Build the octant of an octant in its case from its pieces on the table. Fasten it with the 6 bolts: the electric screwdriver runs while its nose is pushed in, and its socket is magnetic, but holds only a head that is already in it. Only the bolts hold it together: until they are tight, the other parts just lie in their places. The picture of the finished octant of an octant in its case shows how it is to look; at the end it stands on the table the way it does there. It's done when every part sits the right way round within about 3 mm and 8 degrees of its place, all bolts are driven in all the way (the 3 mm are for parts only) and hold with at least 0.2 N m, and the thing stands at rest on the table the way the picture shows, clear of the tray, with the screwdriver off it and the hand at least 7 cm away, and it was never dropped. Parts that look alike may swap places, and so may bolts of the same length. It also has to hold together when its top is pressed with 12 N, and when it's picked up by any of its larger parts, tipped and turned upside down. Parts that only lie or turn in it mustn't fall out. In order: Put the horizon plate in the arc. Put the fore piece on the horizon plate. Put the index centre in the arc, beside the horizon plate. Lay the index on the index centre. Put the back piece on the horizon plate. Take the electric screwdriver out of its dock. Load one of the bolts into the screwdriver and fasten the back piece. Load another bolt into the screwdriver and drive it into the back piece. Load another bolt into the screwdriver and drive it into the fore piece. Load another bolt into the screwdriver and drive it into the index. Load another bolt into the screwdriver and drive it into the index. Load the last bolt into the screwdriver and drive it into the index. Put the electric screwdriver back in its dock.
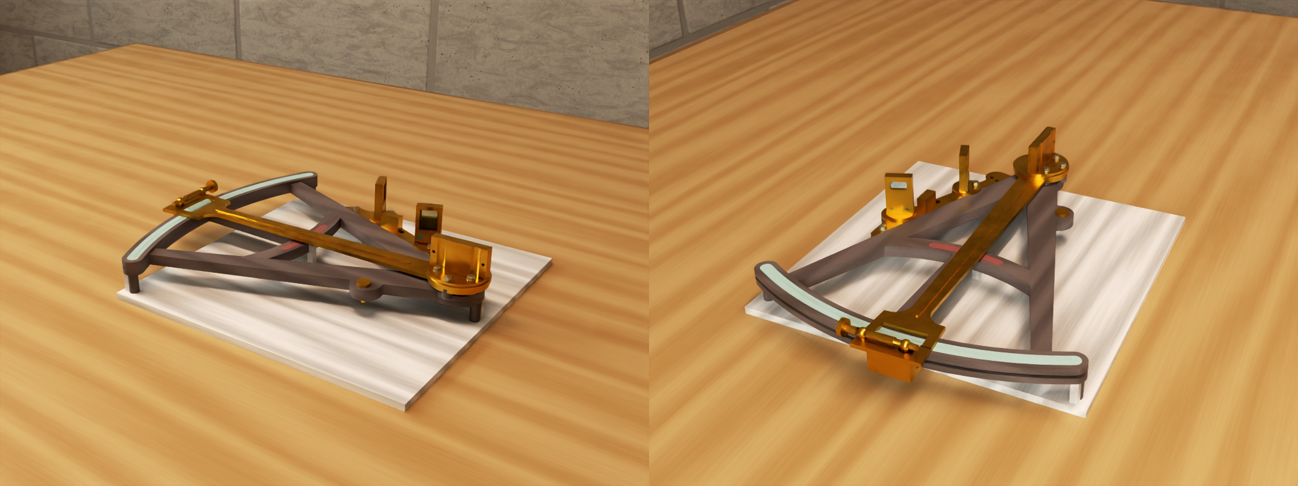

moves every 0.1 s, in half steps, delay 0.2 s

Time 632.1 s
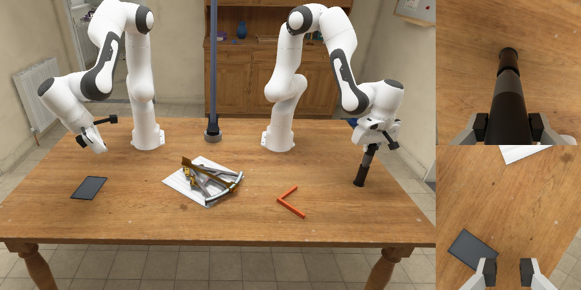C532 R395643472537591521549500413022e406542564 L662660499500600499403500474037e595542569

hold
hold
hold
hold
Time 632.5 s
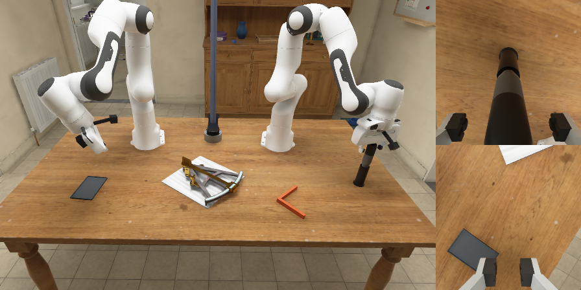C532 R395643472537591521549500413022e406542564 L662660498500600499403500474080e595542569

hold
L500498500
L500486500
L500472500
L500452502
L500438502
L500434500
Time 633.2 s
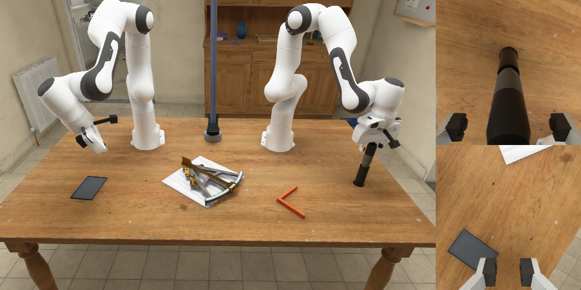C532 R395643472537591521549500413022e406542564 L662657499501600499404500474080e594541571

L498444498
L498460500
L500474500
L500488500
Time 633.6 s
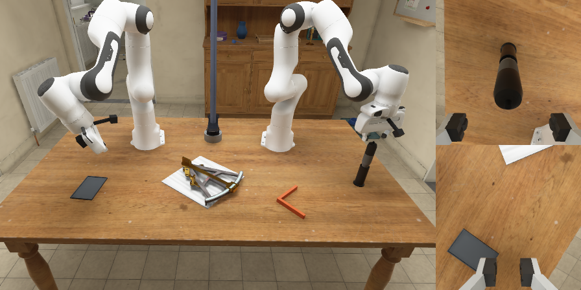C532 R395643472537591521549500413022e406542564 L662645499501600499403500474080e589540577

hold
hold
hold
hold
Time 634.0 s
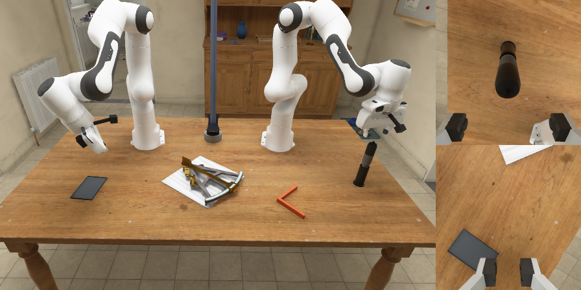C532 R395643472537591521549500413022e406542564 L662641499500600499403500474080e587540578

hold
hold
hold
hold
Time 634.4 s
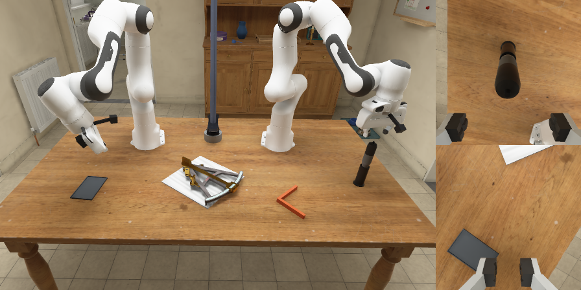C532 R395643472537591521549500413022e406542564 L662641499500600499403500474080e587540578

hold
hold
hold
hold
